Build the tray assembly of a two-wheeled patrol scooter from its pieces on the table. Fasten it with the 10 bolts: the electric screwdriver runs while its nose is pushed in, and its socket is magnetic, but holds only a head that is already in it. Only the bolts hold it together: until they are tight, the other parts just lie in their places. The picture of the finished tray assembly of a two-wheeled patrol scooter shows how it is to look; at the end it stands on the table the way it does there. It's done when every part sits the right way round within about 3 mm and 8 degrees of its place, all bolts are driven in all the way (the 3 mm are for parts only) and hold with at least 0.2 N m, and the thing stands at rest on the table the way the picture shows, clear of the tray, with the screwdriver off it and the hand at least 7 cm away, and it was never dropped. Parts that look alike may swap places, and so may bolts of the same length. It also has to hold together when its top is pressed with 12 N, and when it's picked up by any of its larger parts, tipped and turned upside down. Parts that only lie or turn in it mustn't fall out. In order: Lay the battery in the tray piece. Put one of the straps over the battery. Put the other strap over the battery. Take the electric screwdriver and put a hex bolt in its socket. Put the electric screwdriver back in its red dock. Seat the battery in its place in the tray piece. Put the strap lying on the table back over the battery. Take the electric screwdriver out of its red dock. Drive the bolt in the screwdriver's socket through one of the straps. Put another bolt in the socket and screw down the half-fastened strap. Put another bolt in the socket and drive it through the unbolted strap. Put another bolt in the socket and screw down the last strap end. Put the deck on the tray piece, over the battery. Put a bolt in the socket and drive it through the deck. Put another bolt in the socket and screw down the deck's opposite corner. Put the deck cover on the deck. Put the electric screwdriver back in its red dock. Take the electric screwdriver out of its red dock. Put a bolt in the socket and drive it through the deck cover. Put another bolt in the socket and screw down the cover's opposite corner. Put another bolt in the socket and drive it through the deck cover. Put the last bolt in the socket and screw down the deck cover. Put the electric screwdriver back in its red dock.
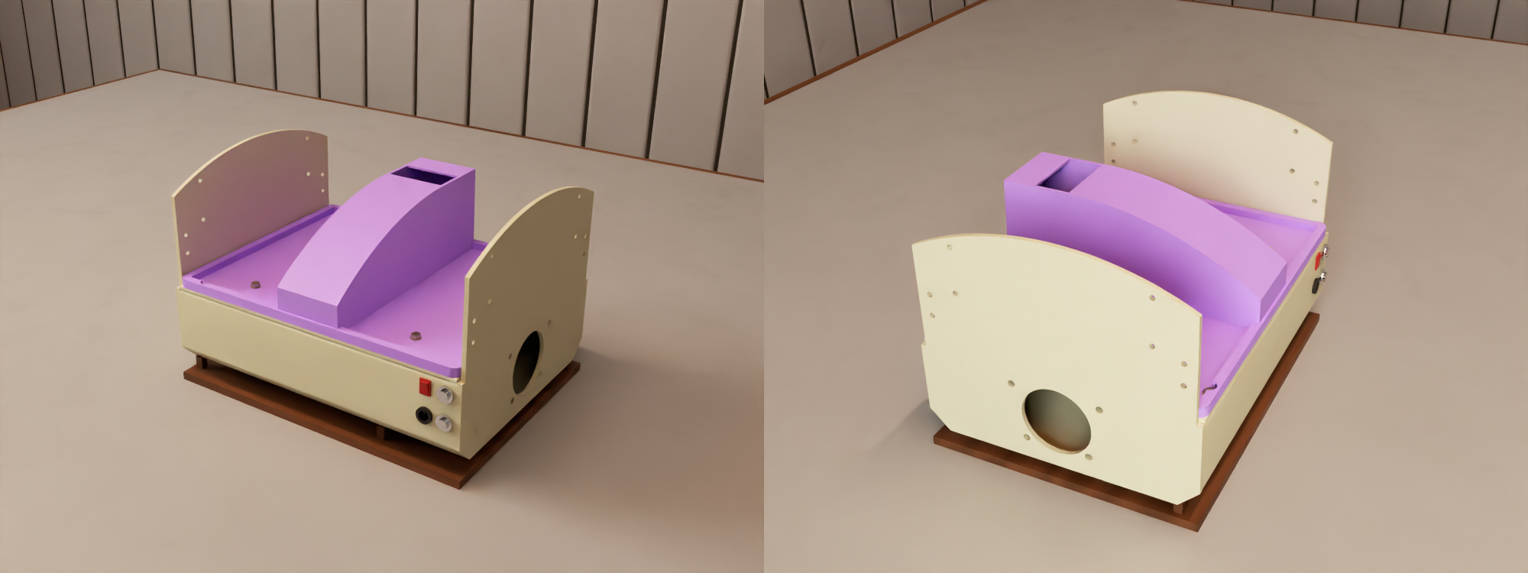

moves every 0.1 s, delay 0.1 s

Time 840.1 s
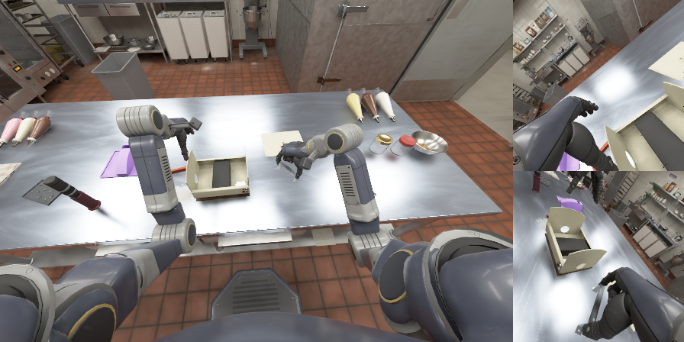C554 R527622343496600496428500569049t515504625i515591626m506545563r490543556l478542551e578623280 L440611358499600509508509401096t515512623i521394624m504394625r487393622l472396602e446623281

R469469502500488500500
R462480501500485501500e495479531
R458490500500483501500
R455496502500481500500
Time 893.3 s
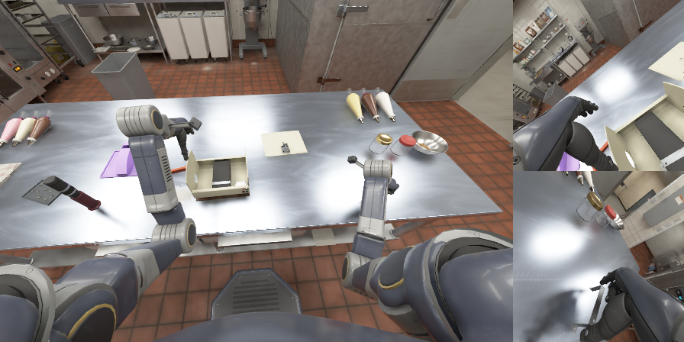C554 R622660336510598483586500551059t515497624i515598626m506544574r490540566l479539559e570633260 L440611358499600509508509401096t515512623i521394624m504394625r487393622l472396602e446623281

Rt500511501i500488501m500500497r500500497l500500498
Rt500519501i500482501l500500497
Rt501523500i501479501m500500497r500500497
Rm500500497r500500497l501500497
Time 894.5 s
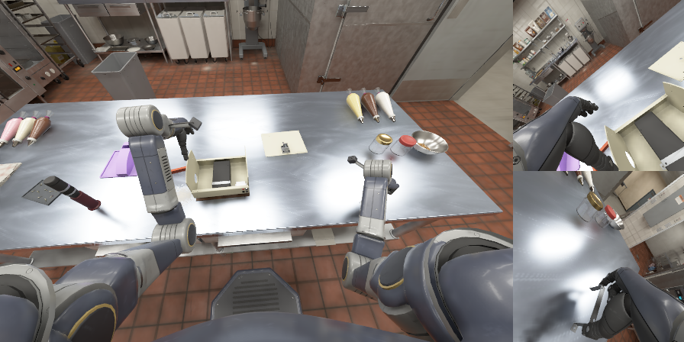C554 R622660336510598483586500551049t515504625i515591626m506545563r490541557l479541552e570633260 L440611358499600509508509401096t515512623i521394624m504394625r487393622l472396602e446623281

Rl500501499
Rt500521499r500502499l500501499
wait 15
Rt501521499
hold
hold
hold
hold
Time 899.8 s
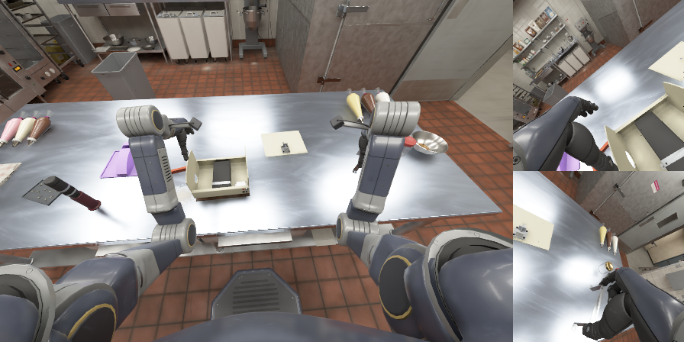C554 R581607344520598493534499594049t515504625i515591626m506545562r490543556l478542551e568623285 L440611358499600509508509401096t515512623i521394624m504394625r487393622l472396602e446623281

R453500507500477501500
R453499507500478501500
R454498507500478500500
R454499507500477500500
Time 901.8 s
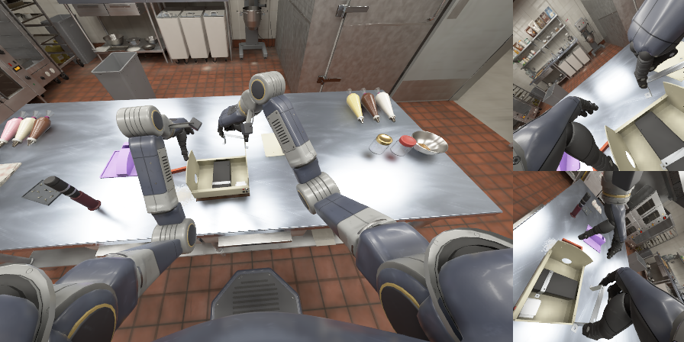C554 R476609364503598520401500514049t515504625i515591626m506545562r490543556l478542551e539603307 L440611357499600509508509401096t515512623i521394624m504394625r487393622l472396602e447623280

R475537506500487501500
R483542504501490501500
R488545503501493500500
R490547503501494500500
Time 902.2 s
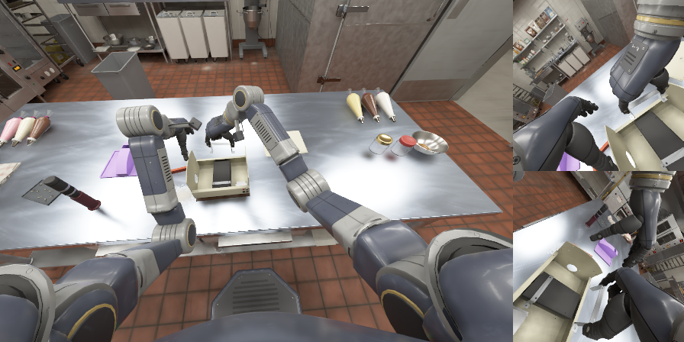C554 R465626367499598520400500495049t515504625i515591626m506545562r490543556l478542551e535604305 L440611357499600509508509401096t515512623i521394624m504394625r487393622l472396602e447623280

R492541502501495501500
R494532501500496501500
R496520499
hold
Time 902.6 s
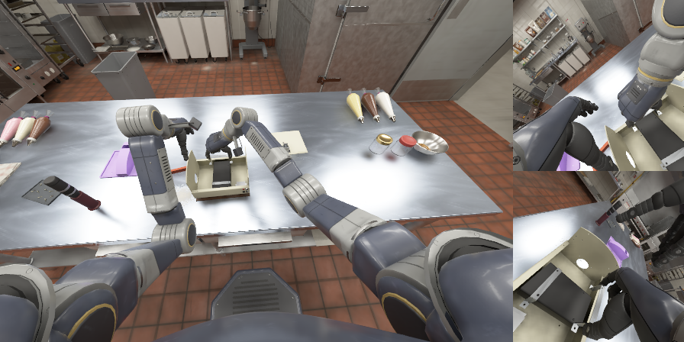C554 R461642368497598519401499488049t515504625i515591626m506545562r490543556l478542551e533605303 L440611357499600509508509401096t515512623i521394624m504394625r487393622l472396602e447623280

R501500499501500500500
hold
hold
hold
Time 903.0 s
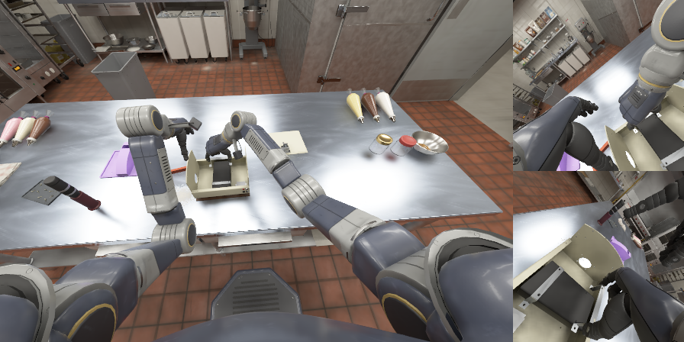C554 R461643368497598520401499488049t515504625i515591626m506545562r490543556l478542551e533606303 L440611357500600509508509401096t515512623i521394624m504394625r487393622l472396602e447623280

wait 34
R501500498
R503500496501500500500
R504502495
R503505495
R501509495
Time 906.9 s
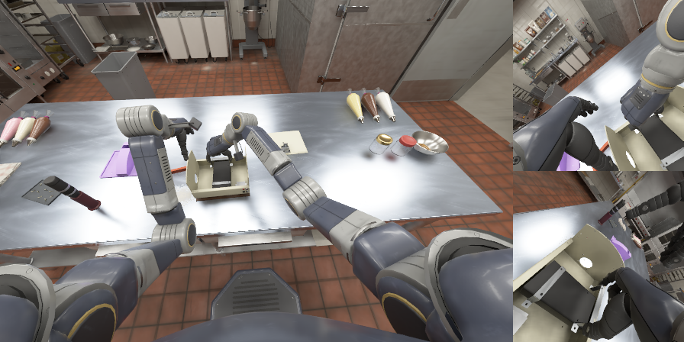C554 R461644367497598521401499488049t515504625i515591626m506545562r490543556l478542551e534608301 L440611357500600509508509401096t515512623i521394624m504394625r487393622l472396602e447623280

R501512497501500500500
R501514498
R501517498
R501516498
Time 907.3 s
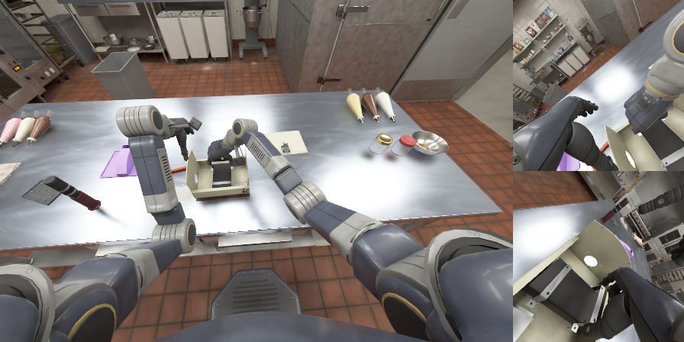C554 R462650366497598522401500488049t515504625i515591626m506545562r490543556l478542551e534610300 L440611357500600509508509401096t515512623i521394624m504394625r487393622l472396602e447623280

R501512498
R501508499
R501506499
R501504498
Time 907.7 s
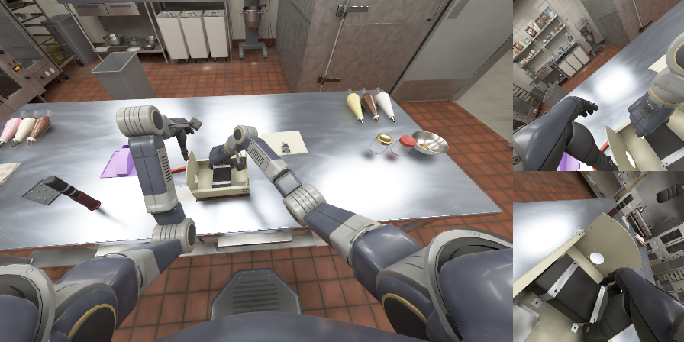C554 R462656366497598522401499488049t515504625i515591626m506545562r490543556l478542551e534611299 L440611357500600509508509401096t515512623i521394624m504394625r487393622l472396602e447623280

hold
hold
Rt500521499
hold
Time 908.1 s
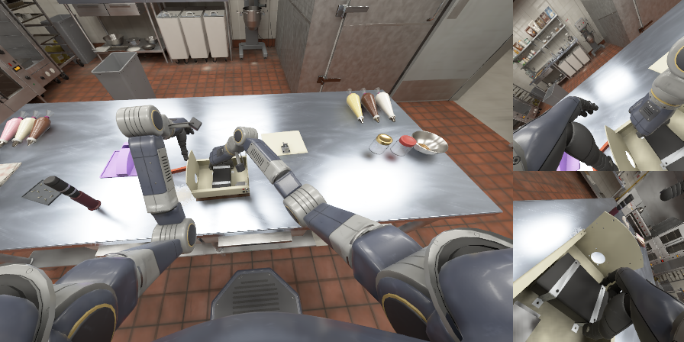C554 R461656365497598522401499488049t515504625i514591626m506545562r490543556l478542551e534611299 L440611357499600509508509401096t515512623i521394624m504394625r487393622l472396602e447623281

hold
Ri502479500
R501501499
hold
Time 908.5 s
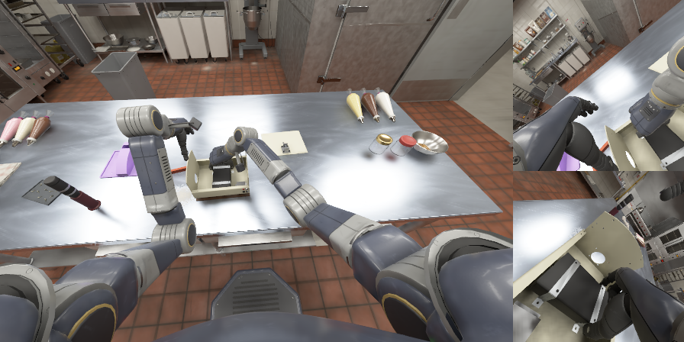C554 R462656365497598522401499488049t514504625i514591626m506545562r490543556l478542551e534611299 L440611357500600509508509401096t515512623i521394624m504394625r487393622l472396602e447623281

R501501500
hold
hold
hold
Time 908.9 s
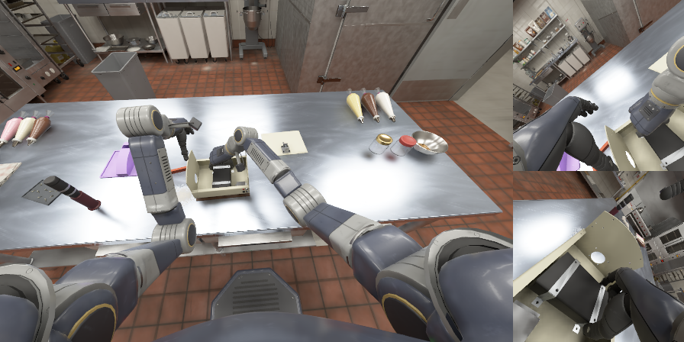C554 R461656366496598522401499488049t514504625i515591626m506545562r490543556l478542551e534611299 L440611358499600509508509401096t515512623i521394624m504394625r487393622l472396602e447623281

Rt502521500
hold
Rt502521499
R501502499
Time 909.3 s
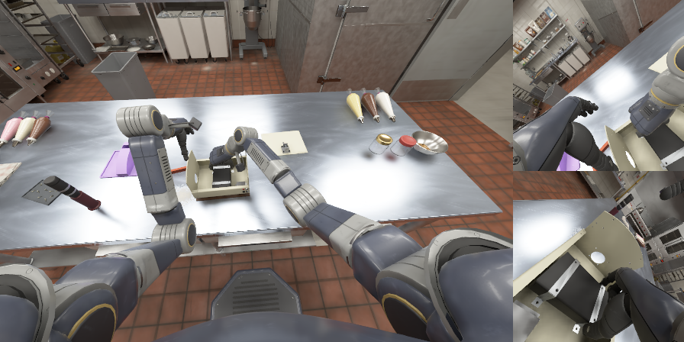C554 R461656366496598522401499488049t514504625i515591626m506545562r490543556l478542551e534611299 L440611358499600509508509401096t515512623i521394624m504394625r487393622l472396602e447623281

R500503499
hold
R501503499
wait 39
R501501498
R501499499
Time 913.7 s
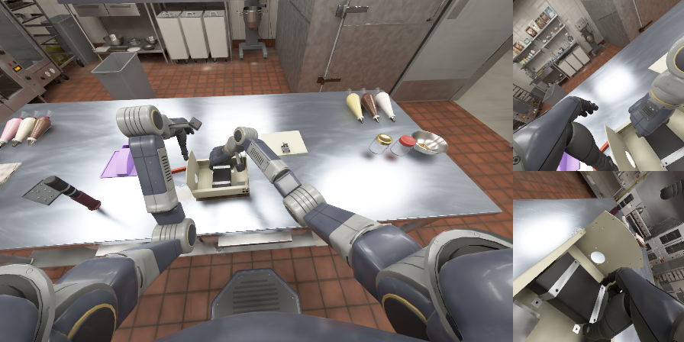C554 R461656366496597522401499488049t515504625i515591626m506545562r490543556l478542551e534611299 L440611358499600509508509401096t515512623i521394624m504394625r487393622l472396602e447623281

R500498502502500499500
R499498504503500500500
R499500502t501521499i501479499
R500502500501500500500t501521498i501479498
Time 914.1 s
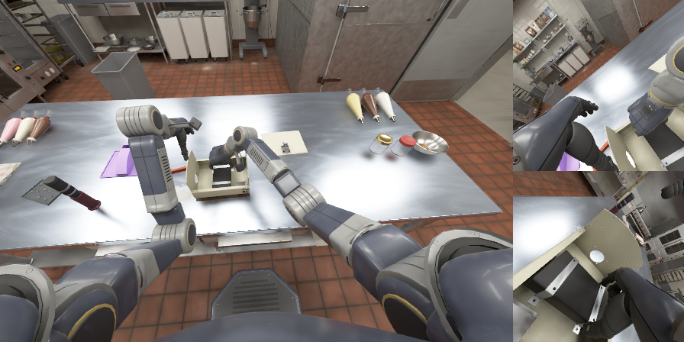C554 R461656367497597524401499488045t515506625i515588627m506545562r490543556l479542551e534610299 L440611357500600509508509401096t515512623i521394624m504394625r487393622l472396602e447623281

R501504500
R501505500
Ri502480499
hold
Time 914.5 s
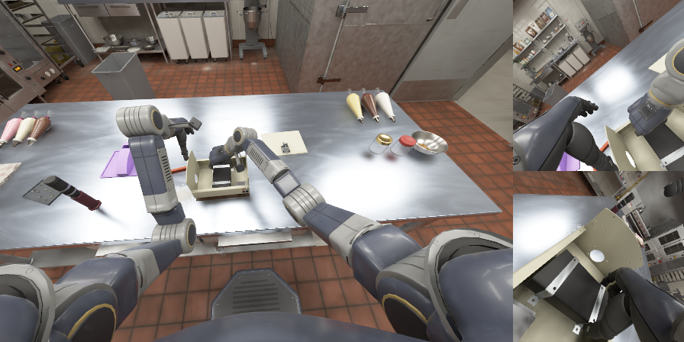C554 R461656368496597525401499488045t515506625i515587626m506545562r490543556l479542551e533610300 L440611358499600509508509401096t515512623i521394624m504394625r487393622l472396602e446623281

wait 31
Rt501522499
hold
hold
Ri501481499
hold
hold
hold
hold
R502501499
R502498500499500499500
R501497502494500499500i501480499
R499496503491500499500
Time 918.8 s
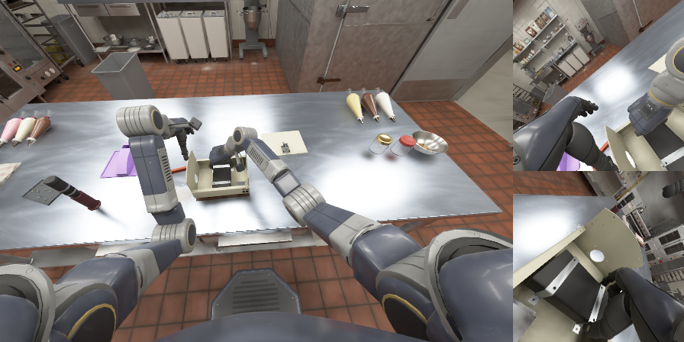C554 R461656368497597523401500488045t516507625i515588626m506545562r490543556l479542551e532608301 L440611358500600509508509401096t515512623i521394624m504394625r487393622l472396602e447623281

R499498501
R500501499499500500500
R501504498
R501504498
